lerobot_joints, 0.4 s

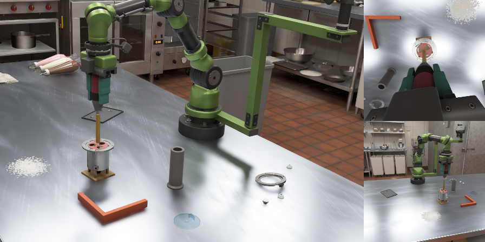R joints -2 32 20 67 -41 100 -25, 478 119 238, 0 0 -100, 24 -97 0, 36. Camera 1037 1230 657, -57 -74 -36, -81 59 6
{"j1.pos": -2.1, "j2.pos": 31.7, "j3.pos": 19.6, "j4.pos": 66.8, "j5.pos": -40.9, "j6.pos": 100.2, "j7.pos": -24.7, "grip.pos": 38}

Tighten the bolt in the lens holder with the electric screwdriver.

{"j1.pos": -0.4, "j2.pos": 31.8, "j3.pos": 22.0, "j4.pos": 68.7, "j5.pos": -41.3, "j6.pos": 98.2, "j7.pos": -22.9, "grip.pos": 27}
